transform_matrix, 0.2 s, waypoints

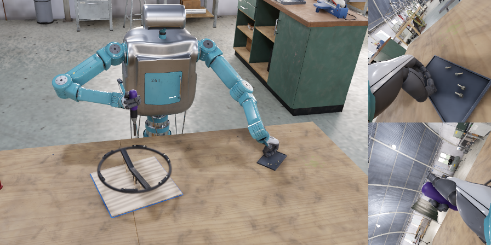R 536 -158 353, 45 79 42, 87 -50 1, 0, tips 66 95 78, 21 30 77, 5 28 64. L 569 456 -3, -2 6 -100, 42 -90 -6, 0, tips 18 -39 105, 19 -55 106, 7 -44 68. Base. Camera 1921 -369 1093, -82 23 -52, 24 97 5
right matrix: -0.215 0.866 0.451 0.536 -0.361 -0.499 0.788 -0.158 0.908 0.006 0.420 0.353; gripper: 0.000; thumb: 0.066 0.095 0.078; index: 0.021 0.030 0.077; middle: 0.005 0.028 0.064
left matrix: 0.906 0.423 -0.019 0.569 0.424 -0.904 0.055 0.456 0.006 -0.058 -0.998 -0.003; gripper: 0.000; thumb: 0.018 -0.039 0.105; index: 0.019 -0.055 0.106; middle: 0.007 -0.044 0.068
base: 0.000 0.000 0.000

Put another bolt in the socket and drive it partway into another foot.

right matrix: -0.213 0.866 0.452 0.536 -0.357 -0.499 0.790 -0.157 0.910 0.007 0.415 0.353; thumb: 0.064 0.095 0.080; index: 0.022 0.031 0.066; middle: 0.006 0.033 0.057
left matrix: 0.906 0.424 -0.019 0.568 0.424 -0.904 0.055 0.456 0.006 -0.058 -0.998 -0.005; thumb: 0.018 -0.040 0.105; index: 0.019 -0.053 0.106; middle: 0.007 -0.044 0.065
